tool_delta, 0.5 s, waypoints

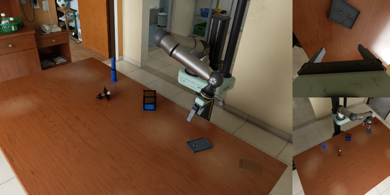R 282 719 991, -29 96 -1, -60 -19 -77, 110. Base. Camera 848, 2 53 85, 100 -4 0

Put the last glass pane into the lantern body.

R605504491504510434500
